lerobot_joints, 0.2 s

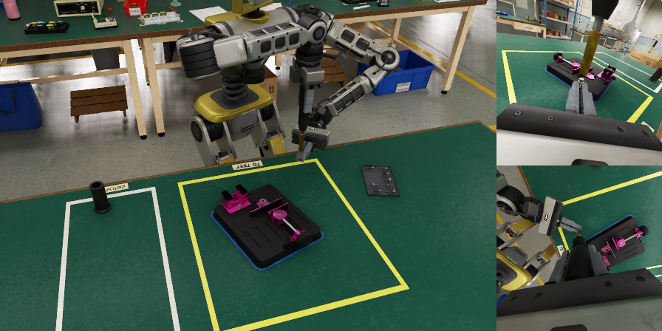R joints 110 29 -89 110 -70 94 14, 364 -66 275, 0 0 -100, 92 -38 0, 34. L joints 68 34 -121 119 -57 -41 -62, 361 -58 93, 50 -85 -15, -86 -50 0, 4. Torso joints 371. Base. Camera 1107 -809 841, -64 48 -60, 60 80 0
{"right_j1.pos": 110.0, "right_j2.pos": 28.7, "right_j3.pos": -89.2, "right_j4.pos": 109.6, "right_j5.pos": -69.7, "right_j6.pos": 93.7, "right_j7.pos": 13.9, "right_grip.pos": 31, "left_j1.pos": 67.8, "left_j2.pos": 33.9, "left_j3.pos": -120.7, "left_j4.pos": 118.8, "left_j5.pos": -56.6, "left_j6.pos": -40.9, "left_j7.pos": -61.8, "left_grip.pos": 3, "t1.pos": 371.5, "forward.pos": 0.0, "left.pos": 0.0, "turn_left.pos": 0.0}

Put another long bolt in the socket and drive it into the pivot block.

{"right_j1.pos": 109.8, "right_j2.pos": 28.7, "right_j3.pos": -89.4, "right_j4.pos": 109.7, "right_j5.pos": -70.0, "right_j6.pos": 93.5, "right_j7.pos": 14.0, "right_grip.pos": 22, "left_j1.pos": 67.8, "left_j2.pos": 33.9, "left_j3.pos": -120.7, "left_j4.pos": 118.8, "left_j5.pos": -56.6, "left_j6.pos": -40.9, "left_j7.pos": -61.9, "left_grip.pos": 0, "t1.pos": 371.6, "forward.pos": 0.0, "left.pos": 0.0, "turn_left.pos": 0.0}
